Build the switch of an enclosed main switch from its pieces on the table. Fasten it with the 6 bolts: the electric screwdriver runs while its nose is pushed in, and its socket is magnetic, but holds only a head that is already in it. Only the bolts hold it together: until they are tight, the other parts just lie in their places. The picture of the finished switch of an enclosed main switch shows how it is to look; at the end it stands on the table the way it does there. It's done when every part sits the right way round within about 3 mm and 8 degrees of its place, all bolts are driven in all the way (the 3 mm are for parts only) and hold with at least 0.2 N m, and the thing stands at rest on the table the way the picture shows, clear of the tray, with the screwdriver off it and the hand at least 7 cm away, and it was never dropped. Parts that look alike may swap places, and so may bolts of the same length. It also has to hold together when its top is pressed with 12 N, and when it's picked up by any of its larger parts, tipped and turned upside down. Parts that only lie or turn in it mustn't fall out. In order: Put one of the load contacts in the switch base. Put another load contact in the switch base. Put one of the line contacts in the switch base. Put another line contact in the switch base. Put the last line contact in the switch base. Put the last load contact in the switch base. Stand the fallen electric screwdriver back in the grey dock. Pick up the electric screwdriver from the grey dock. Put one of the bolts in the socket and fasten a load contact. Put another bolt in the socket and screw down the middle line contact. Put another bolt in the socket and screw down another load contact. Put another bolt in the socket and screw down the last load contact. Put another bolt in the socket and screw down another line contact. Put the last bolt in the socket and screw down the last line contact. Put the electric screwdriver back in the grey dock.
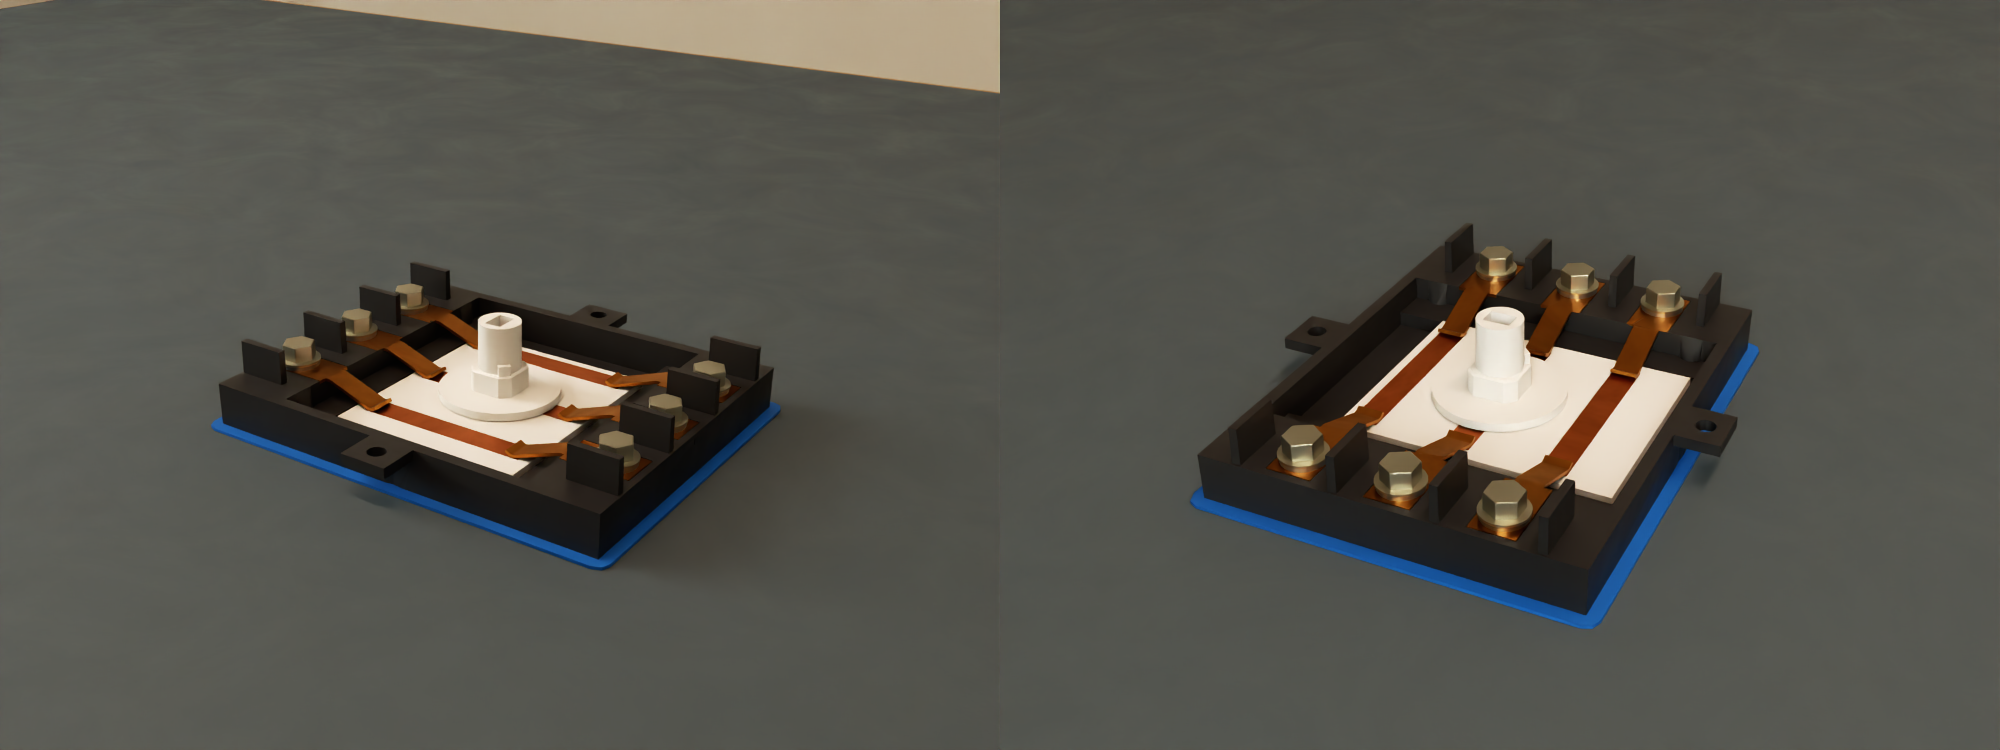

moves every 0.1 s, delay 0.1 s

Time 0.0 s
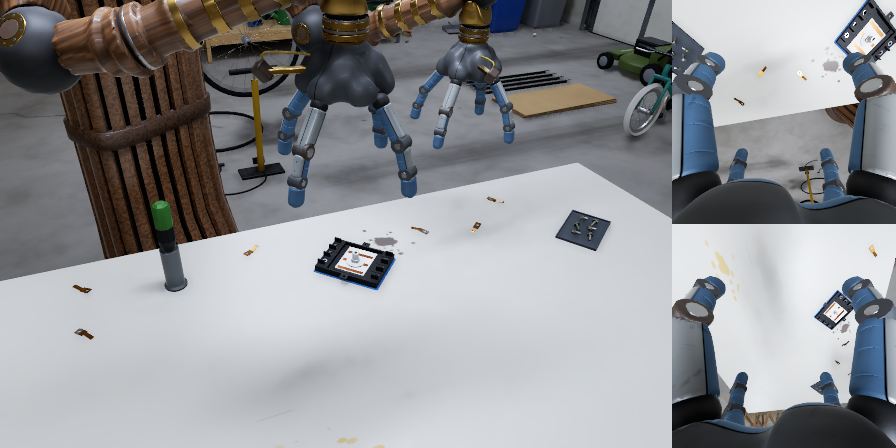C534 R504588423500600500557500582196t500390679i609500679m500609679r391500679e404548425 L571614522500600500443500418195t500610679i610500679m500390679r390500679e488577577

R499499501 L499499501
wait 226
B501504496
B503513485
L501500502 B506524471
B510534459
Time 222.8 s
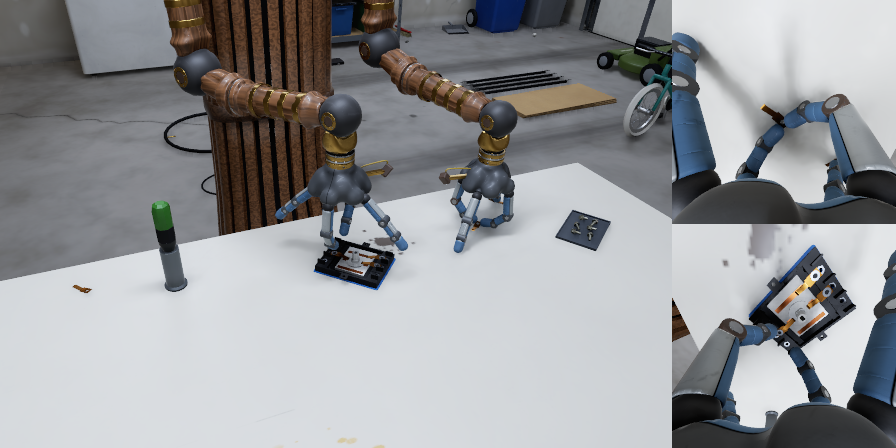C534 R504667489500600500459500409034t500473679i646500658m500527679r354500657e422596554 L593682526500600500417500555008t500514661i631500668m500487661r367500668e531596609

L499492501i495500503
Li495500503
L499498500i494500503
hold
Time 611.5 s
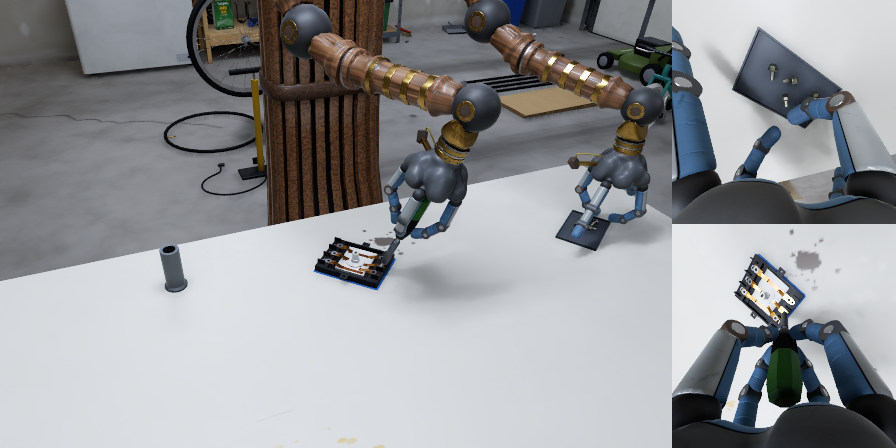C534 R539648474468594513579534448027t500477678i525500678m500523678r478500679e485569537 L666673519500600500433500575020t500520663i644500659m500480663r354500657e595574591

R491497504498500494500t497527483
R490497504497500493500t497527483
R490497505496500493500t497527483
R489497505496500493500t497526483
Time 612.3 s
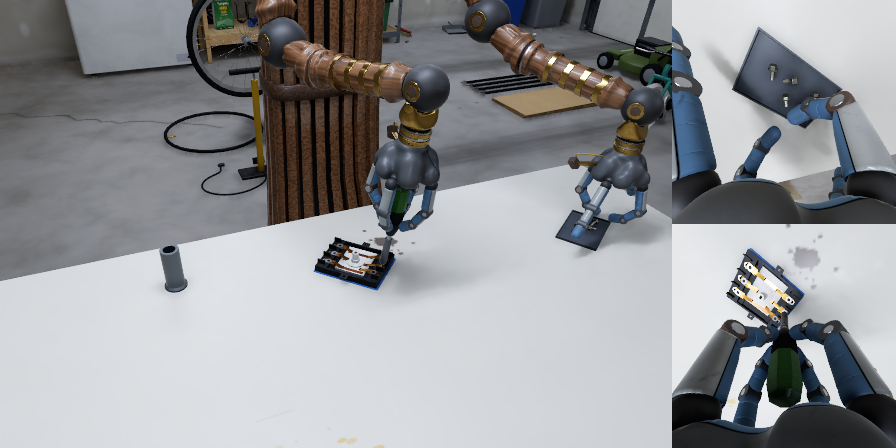C534 R531647477490599503583510445027t500477678i525500678m500523678r478499679e470580555 L666673519500600500433500575020t500520663i644500659m500480663r354500657e595574591

R490500505496500493500t497526484
R492500504497500494500t497526484
R495499503t497526484
R497498501499500499500t497526483
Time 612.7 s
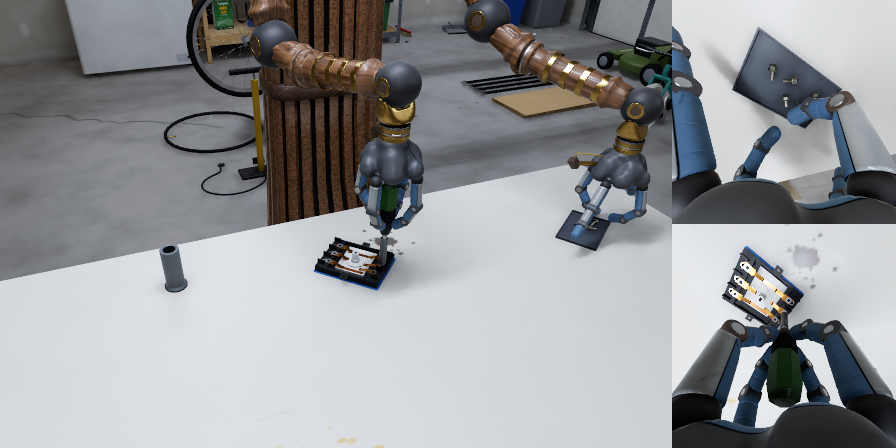C534 R528647478499600499584500445027t500476678i525499678m500523678r478499679e466582563 L666673519500600500433500575020t500520663i644500659m500480663r354500657e595574591

R499499501t497527483
Rt497526483
R499498501t497526484
Rt497526484
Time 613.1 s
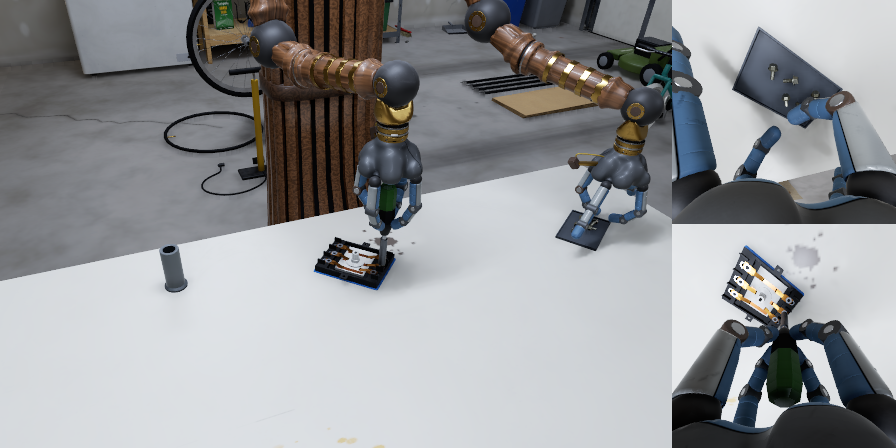C534 R528648478499600498584500445027t500476678i525499678m500523678r478499679e465582563 L666673519500600500433500575020t500520663i644500659m500480663r354500657e595574591

Rt497526484
Rt497526484
Rt497526484
Rt497526484
Rt497526484
Rt497526484
Rt497526484
Rt497526484
Rt497526484
Rt497526484
Rt497526484
Rt497526484
Rt497526484
Rt497526484
Rt497526484
Rt497526484r539499473
Rt497526484
Rt497526484
Rt497526484
Rt497526484
Rt497526484
Rt497526484
Rt497526484
Rt497526484
Rt497526484
Rt497526484
Rt497526484
Rt497526484
Rt497526484
Rt497526484
Rt497526484
Rt497526484
Rt497526484
Rt497526484
Rt497526484
Rt497526484
Rt497526484
Rt497526484
Rt497526484
R499499500t497526484
Rt497526484
R498500500t497526484
R498501500t497526484
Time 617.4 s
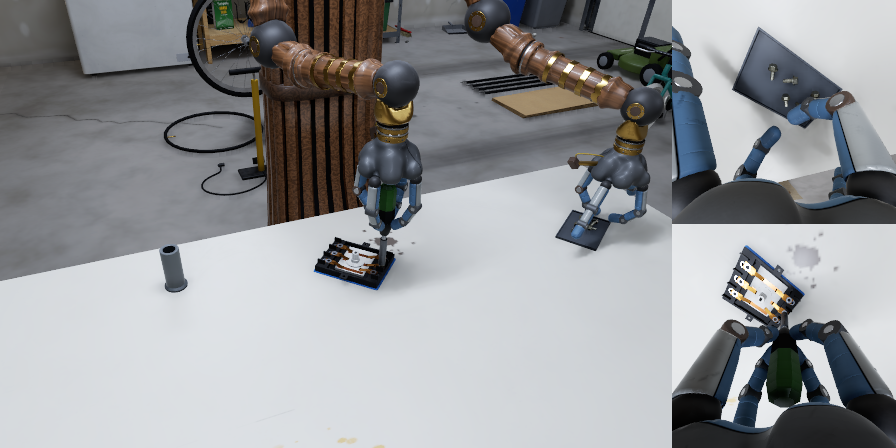C534 R528648478499600498584500445027t500477678i525499678m500523678r478499679e465582563 L666673519500600500433500575020t500520663i644500659m500480663r354500657e595574591

R499502501t497526484i468499479
R499502501t497526484
R499503501t497526484
R500503501t497526484r538499473
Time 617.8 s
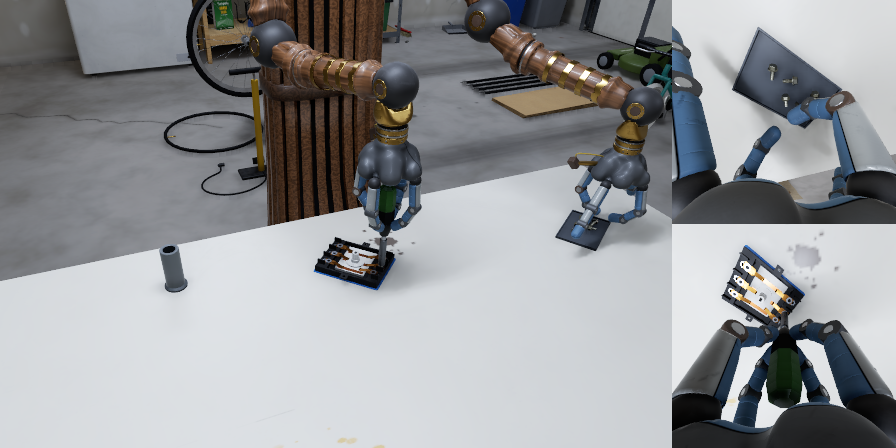C534 R528648478499600498584500445027t500477678i525499678m500523678r478500679e465582563 L666673519500600500433500575020t500520663i644500659m500480663r354500657e595574591

R500503501t497526484
R499504501t497526484
R499505501t497526484
R498505502t497526484
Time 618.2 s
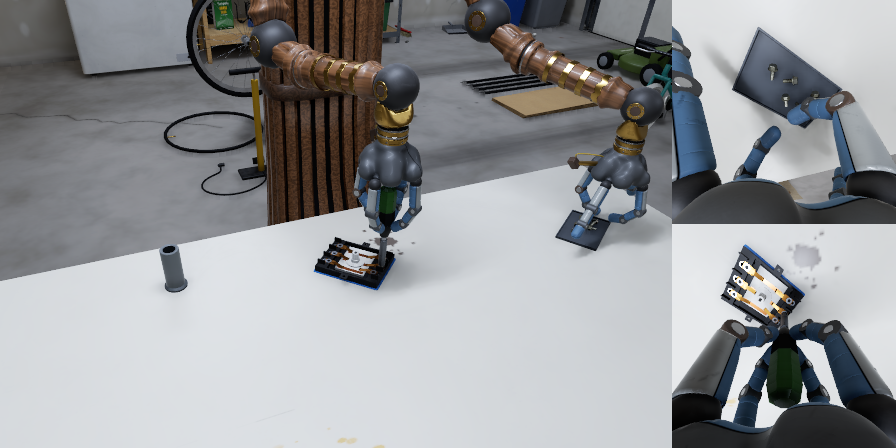C534 R528649478499600498584500445027t500477678i525499678m500523678r478500679e466582563 L666673519500600500433500575020t500520663i644500659m500480663r354500657e595574590

R498505502t497526484
R499505501t497526484r538499474
R499505501t497526484i468499480
Rt497526484
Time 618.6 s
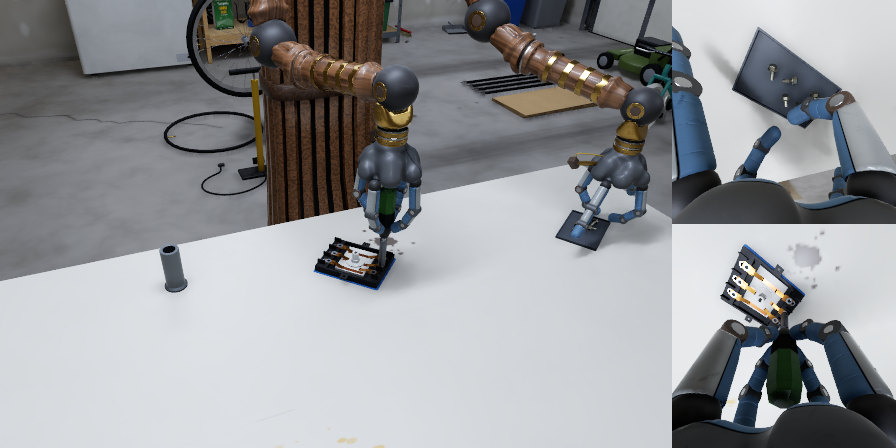C534 R528650478499600498584500445027t500477678i525499678m500523678r478500679e465582563 L666673519500600500433500575020t500520663i644500659m500480663r354500657e595574590

R498506502t497526485
Rt497526484m498463473
R499506501t497526484
R499506501t497526484
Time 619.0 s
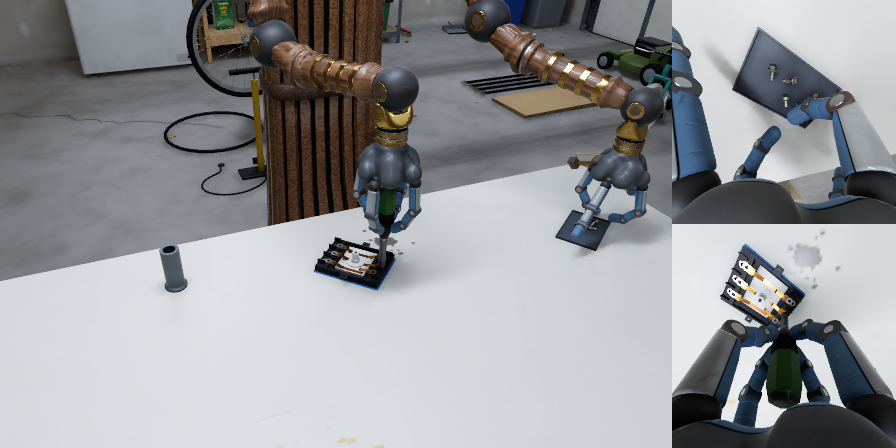C534 R528650478499600498584500445027t500477678i525499678m500523678r478500679e465582563 L666673519500600500433500575020t500520663i644500659m500480663r354500657e595574590

Rt497526484
R498507502t497526484
Rt497526484
R499507502t497526484
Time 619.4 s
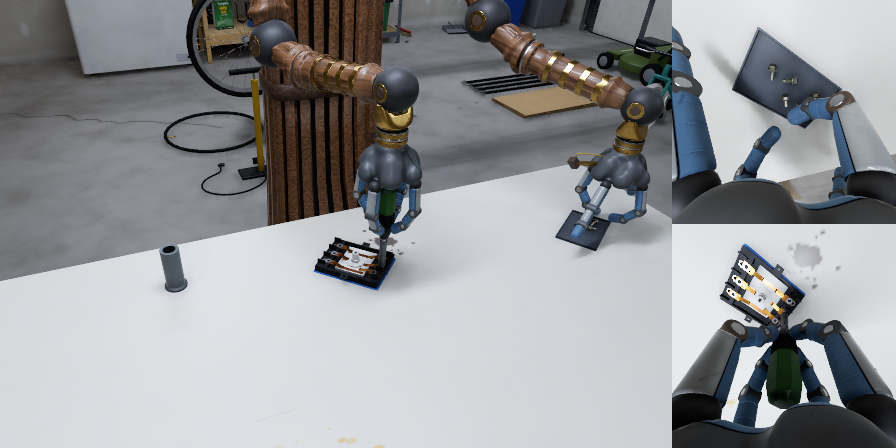C534 R528650478499600498584500445027t500476678i524499678m500523678r478500679e465582563 L666673519500600500433500575020t500520663i644500659m500480663r354500657e595574590

Rt497526484
Rt497526484
Rt497526484
Rt497526484
